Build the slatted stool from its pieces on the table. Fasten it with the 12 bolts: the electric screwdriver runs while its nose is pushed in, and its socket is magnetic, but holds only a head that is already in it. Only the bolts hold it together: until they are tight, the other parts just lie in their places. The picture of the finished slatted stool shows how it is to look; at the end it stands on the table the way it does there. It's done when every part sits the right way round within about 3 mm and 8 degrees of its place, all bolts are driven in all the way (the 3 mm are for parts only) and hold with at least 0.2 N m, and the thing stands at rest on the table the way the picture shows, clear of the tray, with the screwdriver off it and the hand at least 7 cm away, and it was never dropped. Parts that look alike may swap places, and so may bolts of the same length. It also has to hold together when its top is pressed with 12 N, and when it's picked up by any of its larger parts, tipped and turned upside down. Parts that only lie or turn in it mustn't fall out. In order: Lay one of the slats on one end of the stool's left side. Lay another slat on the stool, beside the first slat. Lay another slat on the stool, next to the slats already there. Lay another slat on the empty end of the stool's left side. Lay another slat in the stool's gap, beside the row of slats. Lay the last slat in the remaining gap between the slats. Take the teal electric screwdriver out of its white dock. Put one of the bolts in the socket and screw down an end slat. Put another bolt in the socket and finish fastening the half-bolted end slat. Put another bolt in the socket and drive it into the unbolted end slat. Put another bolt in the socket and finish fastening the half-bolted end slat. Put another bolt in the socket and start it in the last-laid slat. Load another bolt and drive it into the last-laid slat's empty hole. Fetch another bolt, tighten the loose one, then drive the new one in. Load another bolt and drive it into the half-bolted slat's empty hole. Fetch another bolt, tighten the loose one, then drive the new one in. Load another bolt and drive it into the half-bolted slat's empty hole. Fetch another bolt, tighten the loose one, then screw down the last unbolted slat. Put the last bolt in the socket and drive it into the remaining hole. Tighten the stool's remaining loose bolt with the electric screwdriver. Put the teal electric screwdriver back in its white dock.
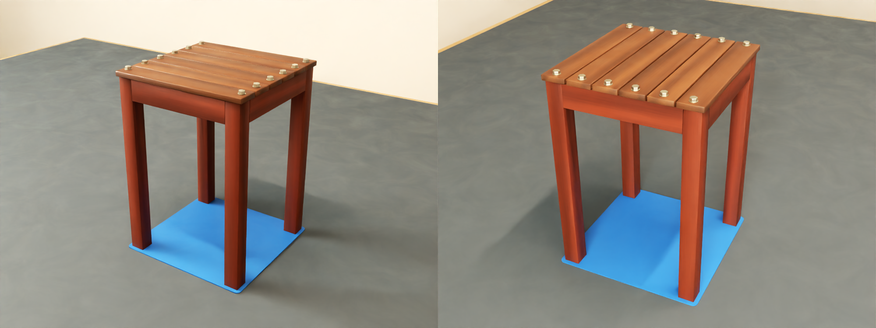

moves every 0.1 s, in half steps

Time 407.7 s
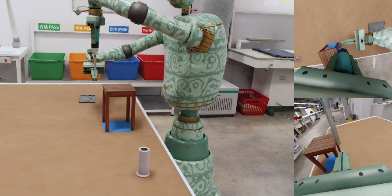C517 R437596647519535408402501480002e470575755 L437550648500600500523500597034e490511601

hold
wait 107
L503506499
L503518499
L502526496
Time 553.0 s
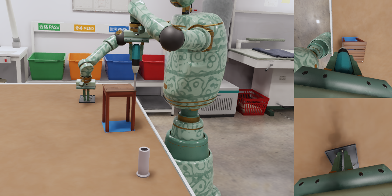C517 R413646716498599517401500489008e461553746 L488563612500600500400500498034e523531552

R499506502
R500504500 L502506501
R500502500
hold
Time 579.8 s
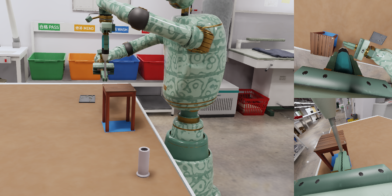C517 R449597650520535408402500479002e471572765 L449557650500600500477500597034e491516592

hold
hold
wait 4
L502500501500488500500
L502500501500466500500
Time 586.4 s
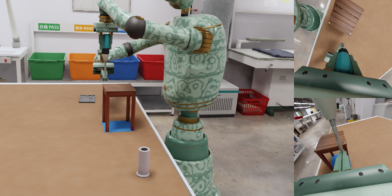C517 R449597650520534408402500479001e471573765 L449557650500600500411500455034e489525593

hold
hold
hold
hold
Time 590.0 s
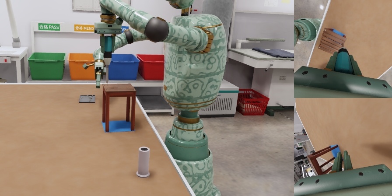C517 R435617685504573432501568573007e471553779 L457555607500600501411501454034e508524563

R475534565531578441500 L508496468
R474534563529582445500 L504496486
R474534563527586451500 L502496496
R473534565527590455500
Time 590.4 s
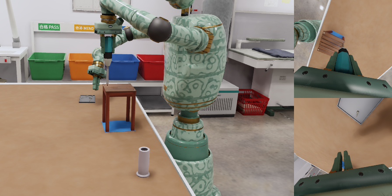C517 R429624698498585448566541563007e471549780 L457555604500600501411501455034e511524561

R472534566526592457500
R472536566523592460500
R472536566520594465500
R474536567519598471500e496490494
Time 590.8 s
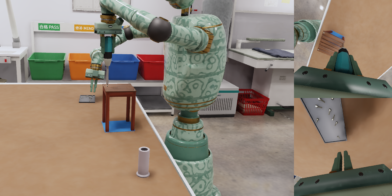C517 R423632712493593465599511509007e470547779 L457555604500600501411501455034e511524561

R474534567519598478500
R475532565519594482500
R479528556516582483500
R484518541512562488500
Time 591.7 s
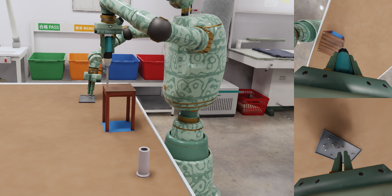C517 R417640727489598486579500439007e469547777 L457555604500600501411501455034e511524561

hold
hold
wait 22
L503502499
L502510496
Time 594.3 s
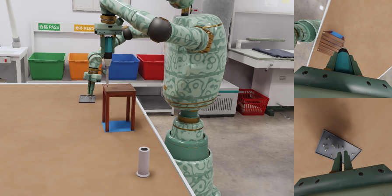C517 R417640727489598486579500439007e469547776 L457556604500600501411500455034e511524561

L502516496
L501516498
L500510500
hold
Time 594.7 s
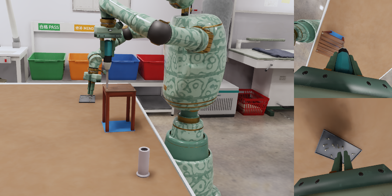C517 R417640727489599486579500439007e469548776 L457559604500600501411500455034e511526560

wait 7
L501500498
L501502498
hold
hold
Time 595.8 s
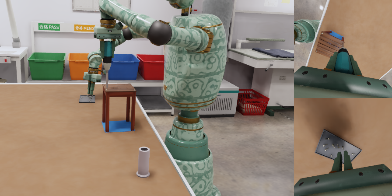C517 R417640727489599486579500439007e469548776 L457560603500600501411501455034e511527560

L503498499
hold
L502498501e497508501
hold
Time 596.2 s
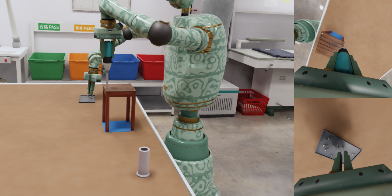C517 R417640727489598486579500439007e469547776 L457560603500600501411501455034e511528560

hold
hold
L503498499
L503500499
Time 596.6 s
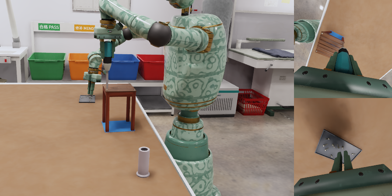C517 R417640727489598486579500439007e469547776 L457560603500600501411501455034e511528560

hold
L502498501498500499500
hold
hold
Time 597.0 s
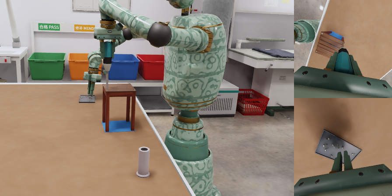C517 R417640727489598486579500439007e469547776 L457561603500600501411501455034e511528560

hold
hold
hold
hold
hold
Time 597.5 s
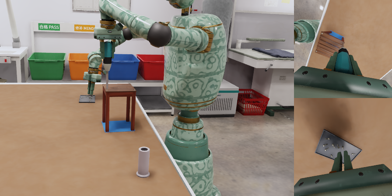C517 R417640727489598486579500439007e469547776 L457561603500600501411501455034e511528560

hold
hold
L502498501
L502500501
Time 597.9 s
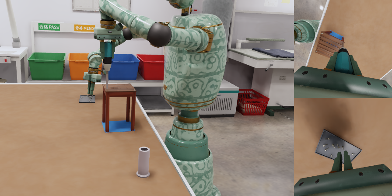C517 R417640727489598486579500439007e469547776 L457561603500600501411501455034e511529560

L503502499
L503502499
hold
hold
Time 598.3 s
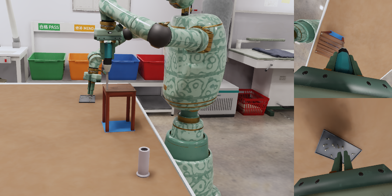C517 R417640727489598486579500439007e469547776 L457562603500600501411501455034e511529560

hold
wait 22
L502498501
R503498499 L502500501
R503500499 L503504499
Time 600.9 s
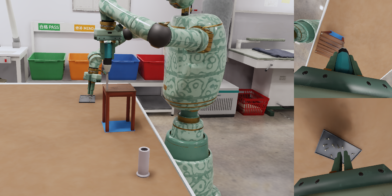C517 R417640727489598486579500439007e469547776 L457562603500600501411500455034e511529560

R501504498500498500500 L501508498
R501506498500496500500 L501510498
R499508497500496500500
R499508497500496500500 L501508498
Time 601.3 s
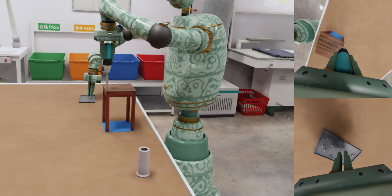C517 R417641727490599486580500440007e468548776 L457562603500600501411501455034e511530560

R501508498500496500500 L503508499
R501508498500496500500
R501508498500494500500
R499508497
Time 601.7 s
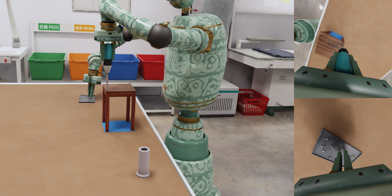C517 R417643727490599486582500443007e468550775 L457563603500600501411500455034e511530560

R499508497499496502500
R502508496 L501508498
R501508498
R501508498
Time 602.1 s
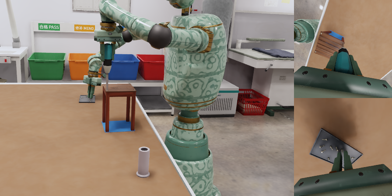C517 R417645726490598485583500444007e468551774 L457563603500600501411500455034e511530560

R498508499
R498508499
R501506498
R501504498
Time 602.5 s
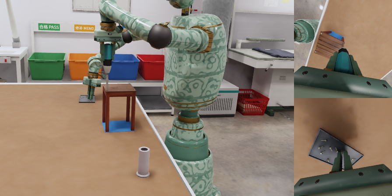C517 R417647726490598485583500444007e468552774 L457563603500600501411500455034e511530560

L501508498
hold
hold
R500500500500500500493
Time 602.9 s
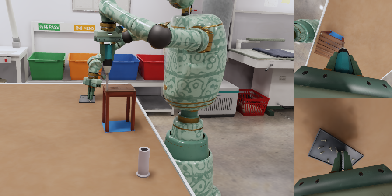C517 R417647726490598485583500444005e468552773 L457563603500600501411501455034e511530560

hold
hold
L503508499
hold
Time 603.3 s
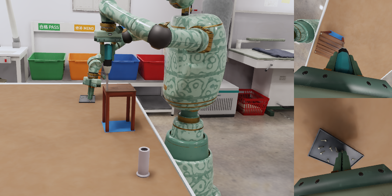C517 R417647726490598485583500444002e468552773 L457563603500600501411500455034e511530560

hold
hold
hold
L501508498
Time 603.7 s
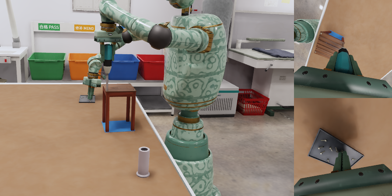C517 R417647726490598485583500444002e468552773 L457563603500600501411500455034e511531560

hold
hold
hold
hold
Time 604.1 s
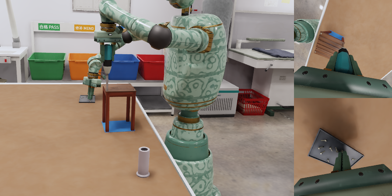C517 R417647726490598485583500444002e468552773 L457564603500600501411501454034e511531560

hold
hold
hold
hold
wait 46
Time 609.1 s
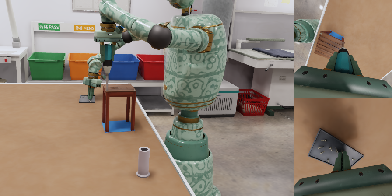C517 R417647726490598485583500444002e468552773 L457564603500600501411500455034e511531560

hold
hold
hold
hold
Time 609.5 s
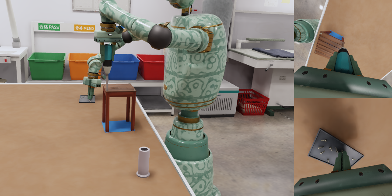C517 R417647726490598485583500444002e468552773 L457564603500600501411500455034e511531560

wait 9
R500496500
R502488501 L501504498
R503472499502498501500 L501502498
R505452498500494500500 L501502498
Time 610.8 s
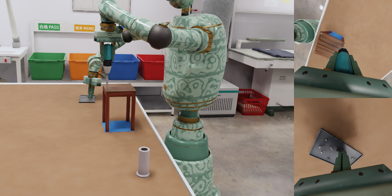C517 R417645726490598485583501445002e468551774 L457563603500600501411501455034e511530560

R509438489498482504500 L503502499
R513434471494462508500
R519438449492440514500e503466512
R525440430488420517500
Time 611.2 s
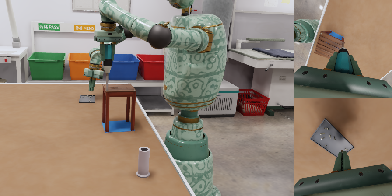C517 R420632720488597479595505468002e469543778 L457563603500600501411500455034e511530560

R532442418487408523500
R536444415486404527500
R535446417484404530500
R533446416484406535500
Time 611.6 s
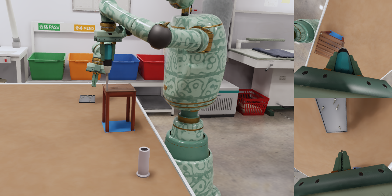C517 R427620703490592463592523533002e469540779 L457563603500600501411500455034e511530560

R532446414485408539500e493488490
R534444414483410543500
R535444417482412545500
R535444417482414549500
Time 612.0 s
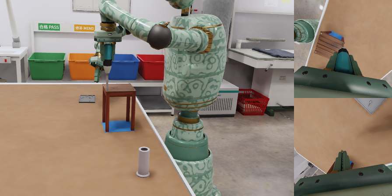C517 R434608685493585447543550575002e468538776 L457563603500600501411500455034e511531560

R535444417482416555500
R537444418480418559500
R537448418479422561500e489498475
R535452417478424563500
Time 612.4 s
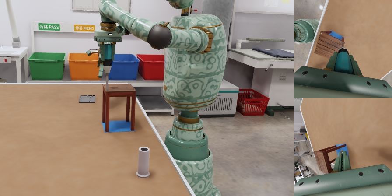C517 R441597668496574433472563572002e466538772 L457563603500600501411500455034e511530560

R537458413479426567500
R539472412479430572500 L501504498
R540482411478434573500
R541494409477438575500
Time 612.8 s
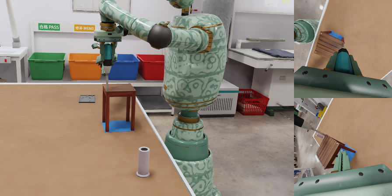C517 R449591650499562422415541534002e462540763 L457563603500600501411501455034e511530560

R538506416478446569500e484522442
R533516432481456557500
R522524451486470540500
R510528472493484521500
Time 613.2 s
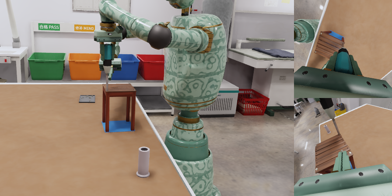C517 R456593635503551414400504499002e459545752 L457563603500600501411501455034e511530560

R505524489497494507500
R502514496
R500506500
hold
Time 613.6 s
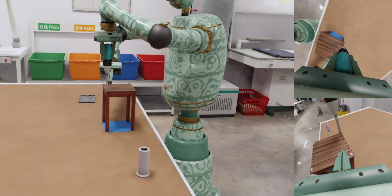C517 R456596633503550413400500496002e459548750 L457563603500600501411500455034e511530560

hold
hold
hold
hold
hold
hold
R500504500
hold
R500506500
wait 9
L501500498
L501494498
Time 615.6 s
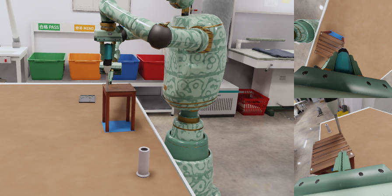C517 R456596633503549413400500496002e459548750 L457563603500600501411501455034e511530560

L501482498498502499500
L502466501498506499500
R500502500 L501446507498522499500
R500498500 L500438515500542500500
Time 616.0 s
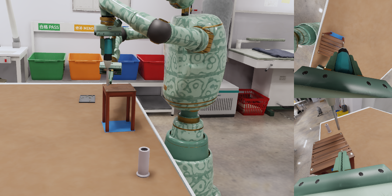C517 R456596633503550413400500496002e459548750 L457555604501600500406501465034e511525561

R498490504500500500500 L496434524499564502500
R496482509497498501500 L495438535499580502500
R490484526494492499500 L495452550499586502500
R486494542490488498500 L492468562499588502500
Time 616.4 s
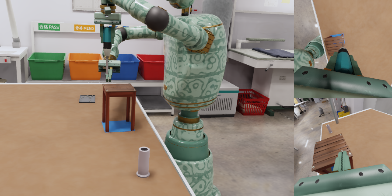C517 R455594636506548412400500493002e460547753 L456545612500600500402500521034e508514567

R479506556484484497500 L489484574500588500500
R475514565479480497500 L488492580500590500500
R480514559481482498500 L490498581500590500500
R487510543487488501500 L491498579502592501500
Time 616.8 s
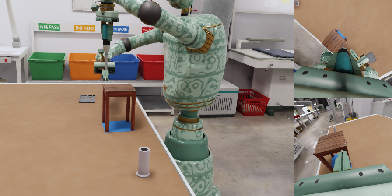C517 R450596648518536409402501481002e468565764 L453544629501600499435501576034e502510577

R495504520493494501500 L491500577502592501500
R499502506 L490504575500590500500
L488512569500586500500
L489522563502582501500
